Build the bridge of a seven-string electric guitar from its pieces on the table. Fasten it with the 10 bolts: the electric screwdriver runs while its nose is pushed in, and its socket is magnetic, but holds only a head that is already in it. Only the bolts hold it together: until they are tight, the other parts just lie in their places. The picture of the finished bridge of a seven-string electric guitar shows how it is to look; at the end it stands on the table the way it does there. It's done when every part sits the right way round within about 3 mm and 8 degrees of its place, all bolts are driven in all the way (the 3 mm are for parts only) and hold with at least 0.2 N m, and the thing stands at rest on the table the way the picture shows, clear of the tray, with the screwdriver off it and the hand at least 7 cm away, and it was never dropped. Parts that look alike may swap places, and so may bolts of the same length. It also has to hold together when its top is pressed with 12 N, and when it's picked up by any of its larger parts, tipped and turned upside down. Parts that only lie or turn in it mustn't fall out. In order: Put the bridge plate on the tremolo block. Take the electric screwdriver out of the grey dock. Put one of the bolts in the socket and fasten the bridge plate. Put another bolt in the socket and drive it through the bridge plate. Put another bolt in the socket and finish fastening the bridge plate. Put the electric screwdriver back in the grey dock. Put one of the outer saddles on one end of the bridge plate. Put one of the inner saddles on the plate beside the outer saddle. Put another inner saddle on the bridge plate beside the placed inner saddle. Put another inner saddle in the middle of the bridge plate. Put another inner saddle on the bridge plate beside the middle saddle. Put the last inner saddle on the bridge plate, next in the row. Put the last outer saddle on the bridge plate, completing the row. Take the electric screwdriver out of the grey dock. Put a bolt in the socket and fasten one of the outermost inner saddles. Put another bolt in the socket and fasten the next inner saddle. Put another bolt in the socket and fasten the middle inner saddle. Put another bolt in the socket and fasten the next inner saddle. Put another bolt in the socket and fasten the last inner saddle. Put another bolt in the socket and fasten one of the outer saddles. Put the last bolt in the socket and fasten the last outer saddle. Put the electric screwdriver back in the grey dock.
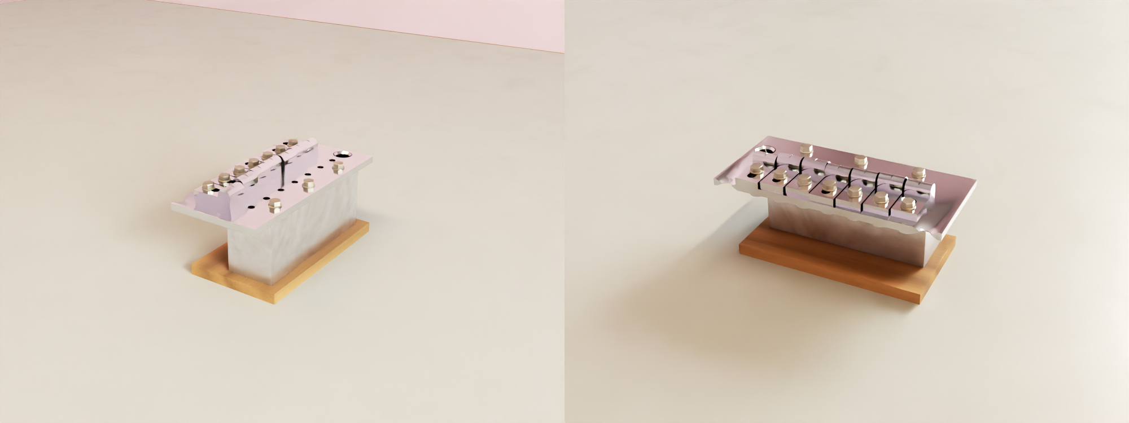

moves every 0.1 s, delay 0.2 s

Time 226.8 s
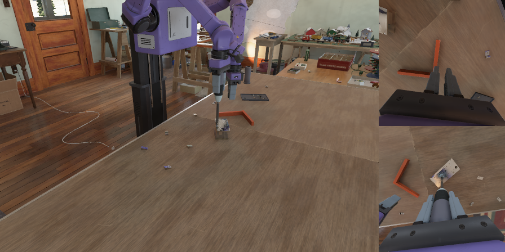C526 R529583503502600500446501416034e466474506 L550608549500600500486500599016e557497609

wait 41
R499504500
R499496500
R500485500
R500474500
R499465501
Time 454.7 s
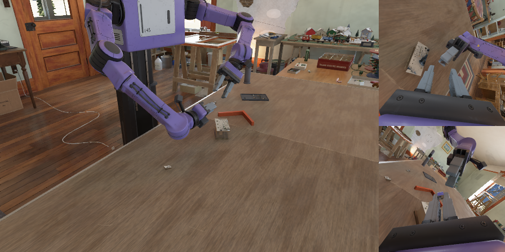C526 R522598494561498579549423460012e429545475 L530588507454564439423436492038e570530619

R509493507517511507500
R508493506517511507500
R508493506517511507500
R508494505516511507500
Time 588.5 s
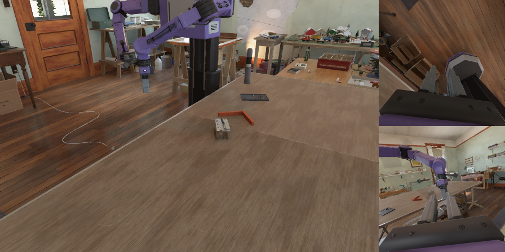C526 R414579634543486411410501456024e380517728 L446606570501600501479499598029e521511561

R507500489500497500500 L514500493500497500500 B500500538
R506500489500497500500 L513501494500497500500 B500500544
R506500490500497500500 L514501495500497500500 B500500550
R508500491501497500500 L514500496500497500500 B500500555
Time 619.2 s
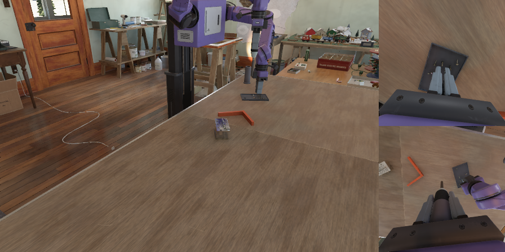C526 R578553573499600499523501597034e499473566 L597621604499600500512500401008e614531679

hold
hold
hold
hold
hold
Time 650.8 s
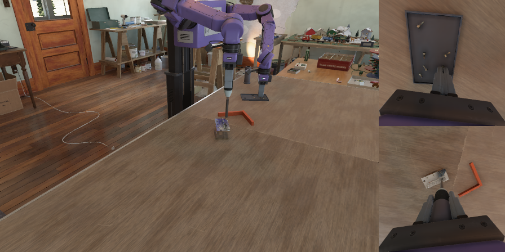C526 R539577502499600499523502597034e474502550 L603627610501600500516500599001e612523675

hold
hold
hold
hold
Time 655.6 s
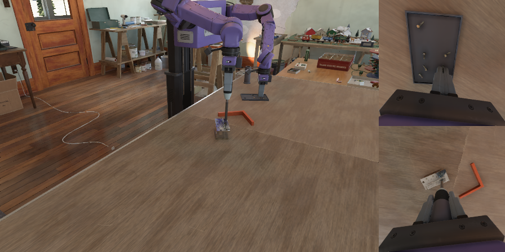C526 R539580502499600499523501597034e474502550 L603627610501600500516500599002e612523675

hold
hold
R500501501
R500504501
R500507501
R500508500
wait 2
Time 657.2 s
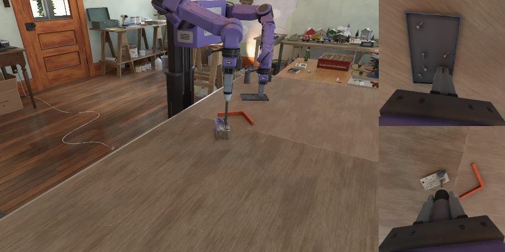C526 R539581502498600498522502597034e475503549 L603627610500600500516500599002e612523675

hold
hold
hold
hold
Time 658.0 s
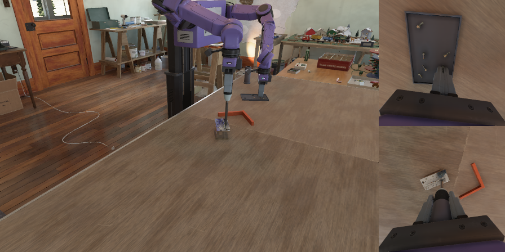C526 R539581502498600498522502598033e477500550 L603627610501600500516500599002e612523675

hold
R499507500
hold
hold
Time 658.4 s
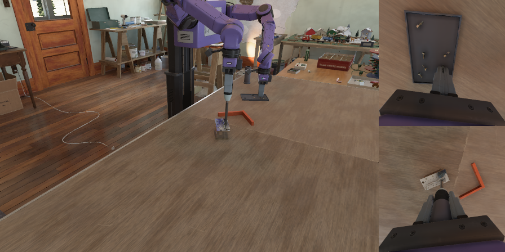C526 R539581502499600498522502597034e481494552 L603627610500600500516500599002e612523675

hold
hold
hold
hold
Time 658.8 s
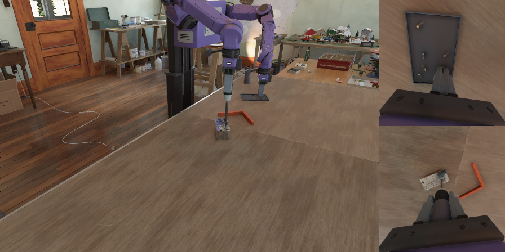C526 R539582502498600498522502597034e481494552 L603627610500600500516500599002e612523675

hold
hold
hold
hold
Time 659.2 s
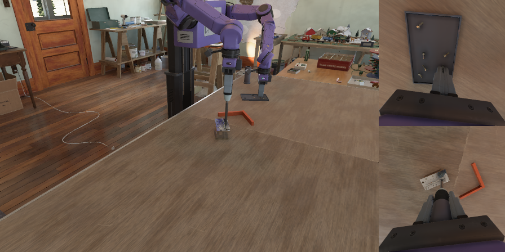C526 R539582502499600498522502597034e481494552 L603627610500600500516500599002e612523675

R500506500
hold
R500506500
hold
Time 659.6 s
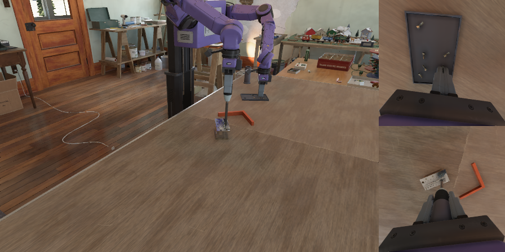C526 R539582502499600498522502597034e481495552 L603627610501600500516500599002e612523675

hold
R499507500
hold
hold
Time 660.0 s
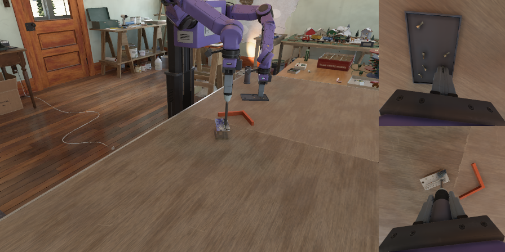C526 R539582502499600498522502598034e481495552 L603627610501600500516500599002e612523675

hold
hold
hold
Re542468514
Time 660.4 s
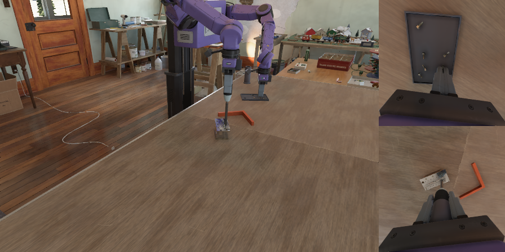C526 R539582502499600498522502597034e481495552 L603627610501600500516500599002e612523675

hold
hold
hold
hold
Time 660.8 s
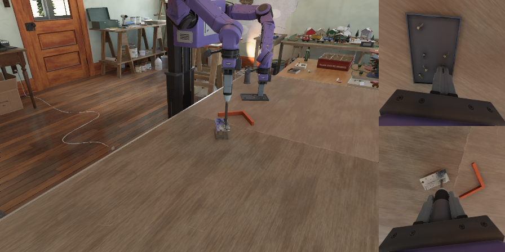C526 R539582502500600498522502597034e491486555 L603627610501600500516500599002e612523675

hold
hold
hold
hold
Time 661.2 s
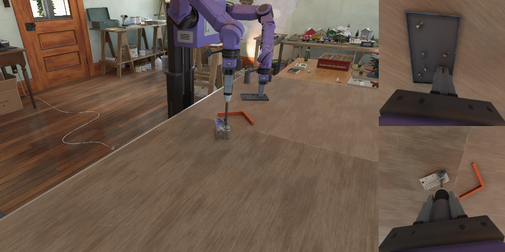C526 R539582502499600498522502597034e491486556 L603627610501600500516500599002e612523675

hold
R499507500
hold
hold
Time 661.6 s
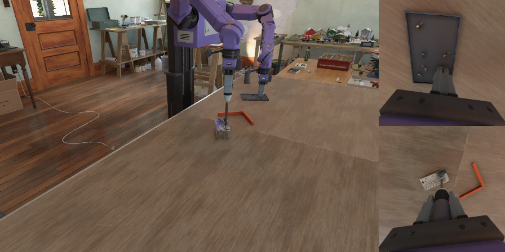C526 R539582502499600498522502597034e491486556 L603627610500600500516500599002e612523675

hold
hold
hold
hold
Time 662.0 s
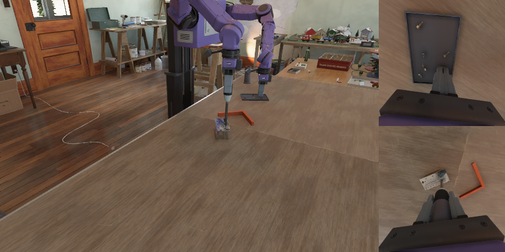C526 R539582502499600498522502597034e491486556 L603627610500600500516500599002e612523675

hold
hold
hold
hold
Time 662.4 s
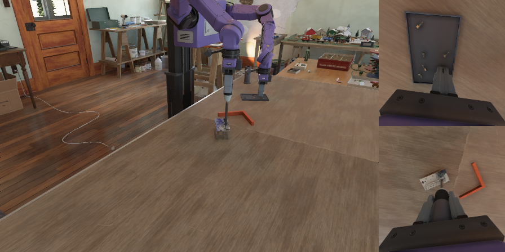C526 R539582502499600498522502597034e491486556 L603627610501600500516500599002e612523675

hold
hold
hold
hold
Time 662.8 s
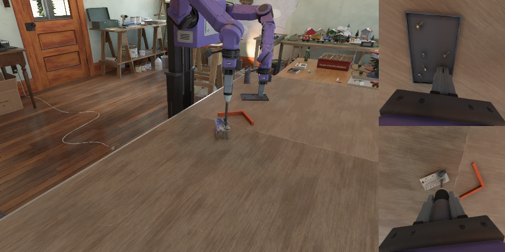C526 R539582502499600498522502597034e491486556 L603627610501600500516500599002e612523675

hold
hold
hold
hold
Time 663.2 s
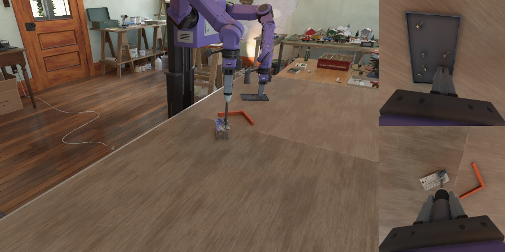C526 R539582502499600498522502597034e491486556 L603627610500600500516500599002e612523675

hold
hold
hold
hold
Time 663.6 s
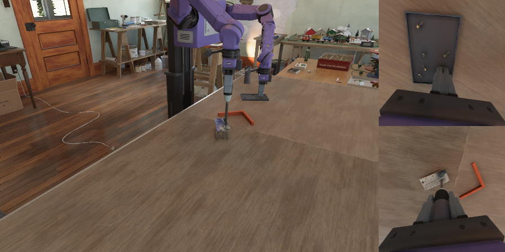C526 R539582502499600498522502597034e491486556 L603627610501600500516500599002e612523675

hold
hold
hold
hold
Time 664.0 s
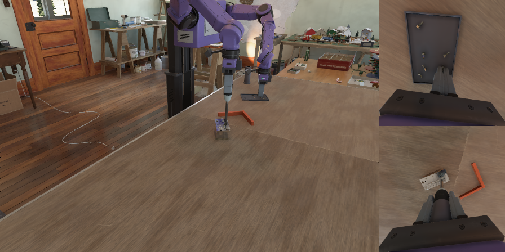C526 R539582502499600498522502597034e491486556 L603627610501600500516500599002e612523675

hold
hold
hold
hold
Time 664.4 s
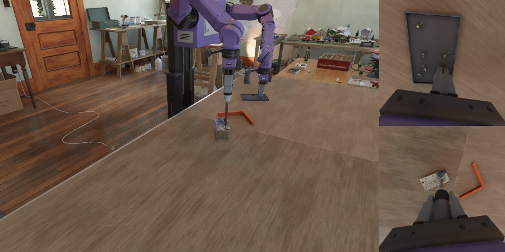C526 R539582502499600498522502597034e491486556 L603627610501600500516500599002e612523675

hold
hold
hold
hold
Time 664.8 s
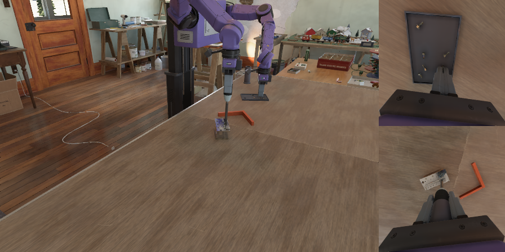C526 R539582502499600498522502597034e491486556 L603627610501600500516500599002e612523675

hold
hold
hold
hold
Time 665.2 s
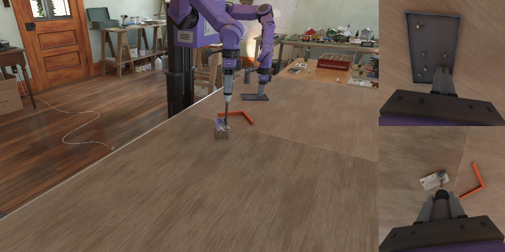C526 R539582502499600498522502597034e491486556 L603627610501600500516500599002e612523675

hold
R499503500 L500497499499499500500
R499493499 L500489498498497502500
R499481499 L499484497495494503500
R500470500 L496483494491490506500
R502464505 L492486491488487508500
R505470514 L490488489486486509500
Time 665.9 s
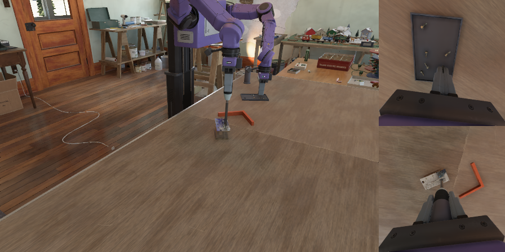C526 R539580501499600499523501597034e490485556 L603624609499600497513503599002e613520677

R510480522 L489491487486486510500e510501515
R515487528 L488492485486486511500
R518490532 L489493484486486511500
R520489535 L488493485487486512500
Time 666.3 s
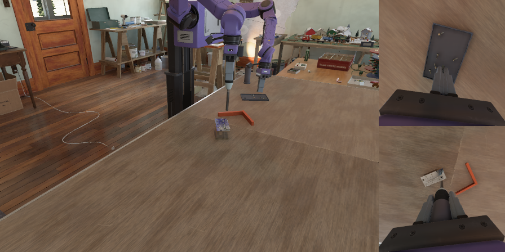C526 R540569506499600498523502597034e489479560 L599620606491598481495519598002e617517682

R519489536 L488493486487486512500
R519489536e505487512 L488494486487486512500e506506509
R519490535 L489494486487486513500
R519491534 L489493485487487514500
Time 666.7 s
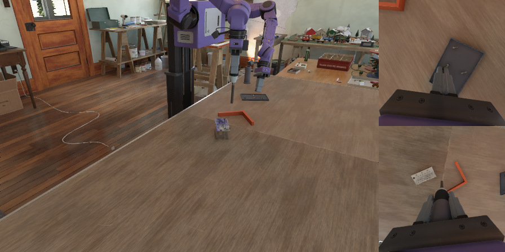C526 R548565519499600498523502597034e491472567 L595617599481590460471534590002e620519686

R519491535 L491492485488487514500
R519492536 L490492486488487514500
R520492536 L490491486488487514500
R520492535 L489491486488488515500
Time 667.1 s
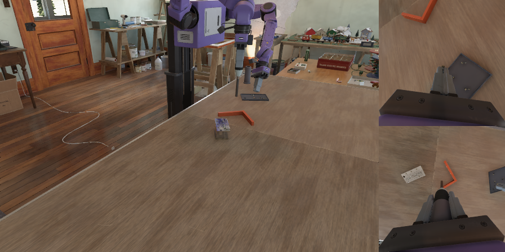C526 R555562532499600498523502597034e494467572 L591615594475579443450540577002e621521688

R520491534501500500500 L490492486489489515500
R519490534 L490492486489489516500e499510498
R519490535e507493512 L491492486489489516500e500514500
R519490536 L490492487489489516500e502521503
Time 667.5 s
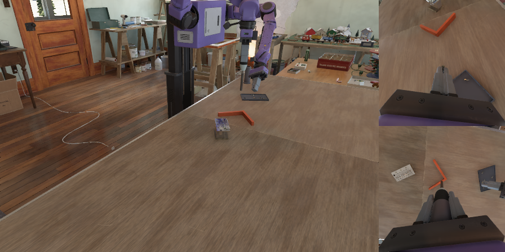C526 R562560544499600499523501597034e498464578 L587612589471564429432539562002e620522686

R519490535e510491513 L491491487489489516500
R519492535 L491492488489490517500
R519491533 L492490487489490517500
R517493531 L492492488489491518500
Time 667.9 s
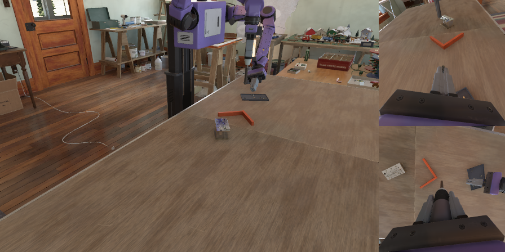C526 R569556557499600499523501597034e502461583 L583610584471548417417531547002e620529688

R515492527 L492491487489491518500
R513493523 L491491488490491518500
R511494519 L491491489490491518500
R508496514 L492491489490492518500
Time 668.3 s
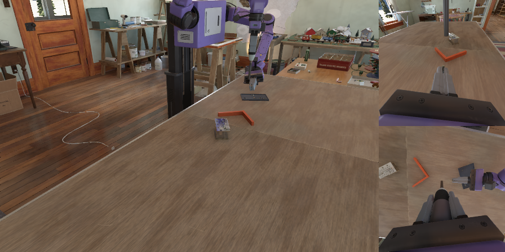C526 R575554567498600499523501597034e505460587 L580607579472532409408518535002e620538689

R505497510 L493493491491494515500
R502498506 L496496495495496509500
hold
R500499501 L500499500
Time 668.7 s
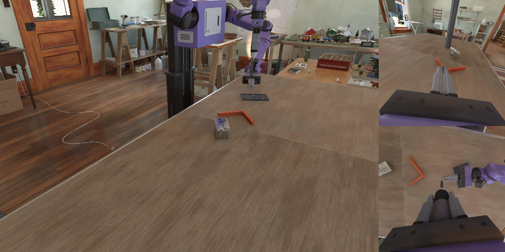C526 R578553573499600499523501597034e507459590 L577604575476513404403500524002e616548689

hold
hold
hold
L500500500500500500509
hold
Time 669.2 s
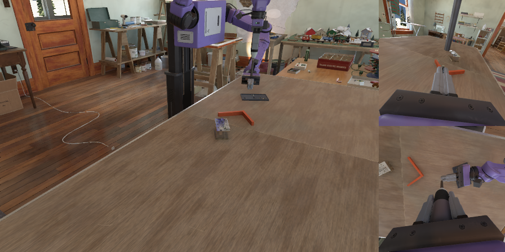C526 R578553573499600499523501597034e507459590 L577604575477512403403498523002e616548689

hold
hold
hold
hold
hold
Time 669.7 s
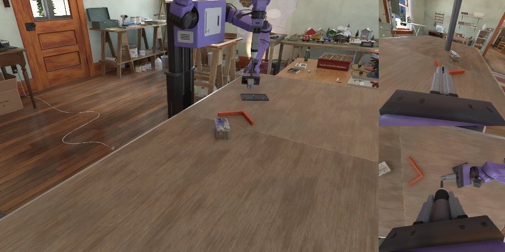C526 R578553573499600499523501597034e507459590 L577604575477512403403498523002e616548689

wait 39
R500503500
R500510499
R500517498
R500520498
R500517499
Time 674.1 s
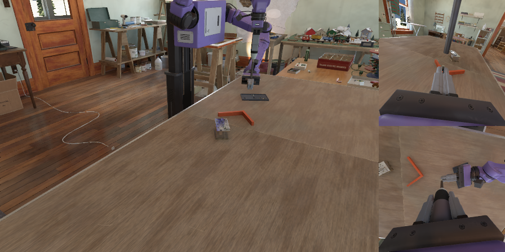C526 R578556573499600499523501597034e509460590 L577604575477512403403498523002e616548689

R499511500
R499507501 L499499501
R499505501
R500504501
